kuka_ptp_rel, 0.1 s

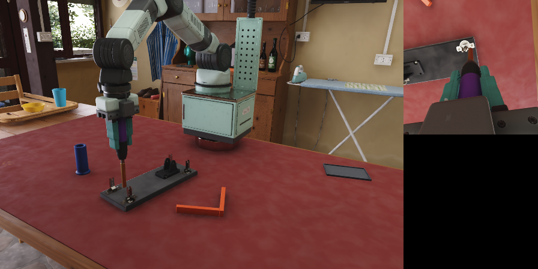R joints 5 55 19 69 -18 59 -65, 605 28 963, -1 0 -100, 99 -16 -1, 30. Camera 1125 572 1240, -82 -47 -33, -51 86 2

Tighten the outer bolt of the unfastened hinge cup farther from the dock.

PTP_REL {A1 -0.04, A2 0.40, A3 -0.09, A4 0.06, A5 -0.09, A6 -0.46, A7 0.04}
GRIP(0.4)
